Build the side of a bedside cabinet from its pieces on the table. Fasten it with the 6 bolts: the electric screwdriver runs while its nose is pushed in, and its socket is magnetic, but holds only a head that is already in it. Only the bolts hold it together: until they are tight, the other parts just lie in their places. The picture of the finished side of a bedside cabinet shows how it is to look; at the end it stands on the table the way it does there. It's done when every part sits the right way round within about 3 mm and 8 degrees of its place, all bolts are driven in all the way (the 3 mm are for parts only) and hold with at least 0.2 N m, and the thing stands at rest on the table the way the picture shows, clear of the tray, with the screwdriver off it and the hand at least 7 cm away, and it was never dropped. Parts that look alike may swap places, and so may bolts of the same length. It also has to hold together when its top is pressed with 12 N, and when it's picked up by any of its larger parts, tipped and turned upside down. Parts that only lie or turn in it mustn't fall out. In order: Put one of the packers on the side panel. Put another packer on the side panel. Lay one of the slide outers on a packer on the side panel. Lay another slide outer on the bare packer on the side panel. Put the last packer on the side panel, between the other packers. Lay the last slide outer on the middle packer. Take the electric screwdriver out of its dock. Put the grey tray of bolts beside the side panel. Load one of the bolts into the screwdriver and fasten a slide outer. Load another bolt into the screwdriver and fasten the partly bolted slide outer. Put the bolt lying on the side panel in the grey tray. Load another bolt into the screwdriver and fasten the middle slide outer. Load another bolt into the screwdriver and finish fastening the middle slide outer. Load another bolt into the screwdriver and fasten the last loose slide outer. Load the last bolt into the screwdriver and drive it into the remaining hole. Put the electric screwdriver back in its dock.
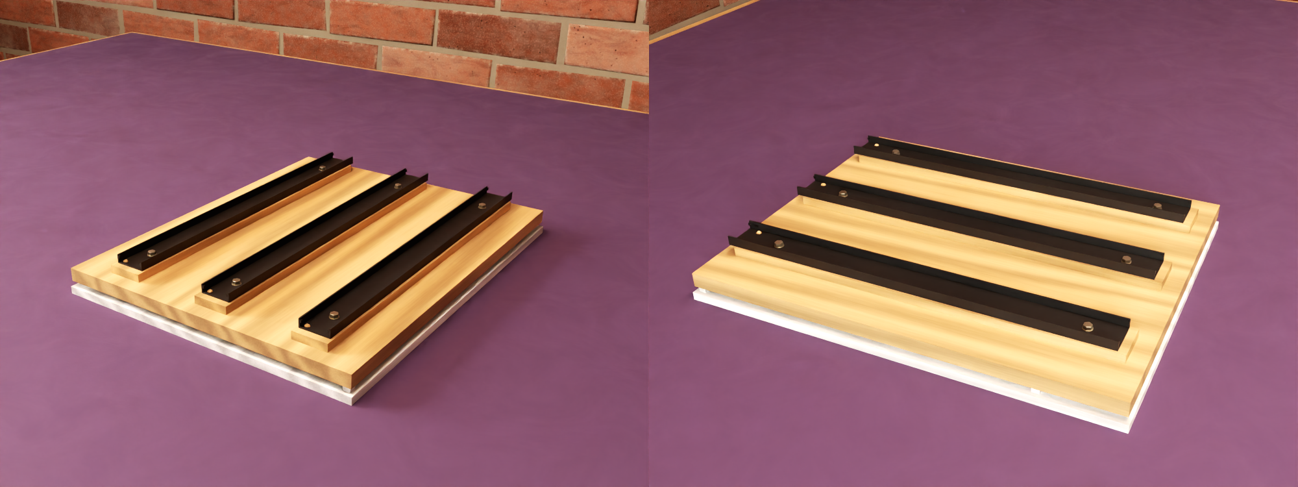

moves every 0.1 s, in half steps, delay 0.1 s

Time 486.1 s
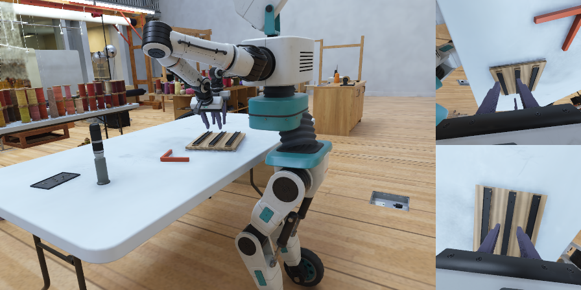C515 R499573641500600501597500475046e565500678 L495563578515577561403500524046e459476474

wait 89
L500500500500500500508
L495494497498496496500e507504488
Re498498499 L490484494496488491517
L478470487493478484500e518506459
L469458479487468478514e525518443
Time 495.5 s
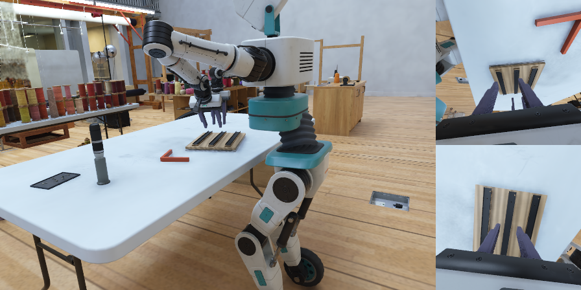C515 R499573642500600501597500475046e565500678 L493560577515578561402505518063e460476472

L461446472485458470500e531528437
L454434468483450466500e528528442
L449436464481444463500
L444446461479440462500
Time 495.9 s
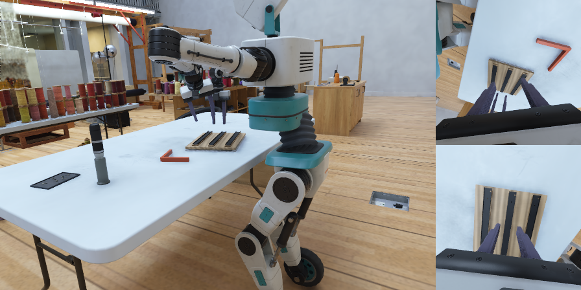C515 R499573641500600501597500475046e565500678 L483548571513582556406528482070e467481459

L441456462477436460500
L438466460478430459500
L436474459477426460500
L435480456476426462500
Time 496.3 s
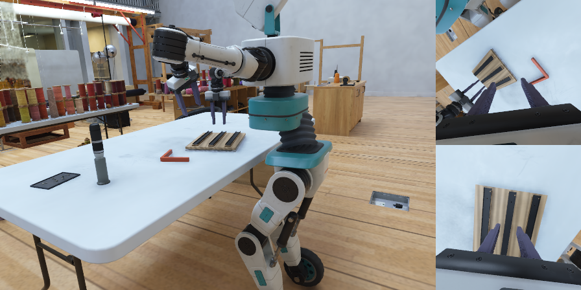C515 R499574641500600501597500475046e565500678 L470539562513586549439546435070e471482453

L433482457478424463500
L431482456479422466500e505488499
L434482455477422468500
L434480455479422469500
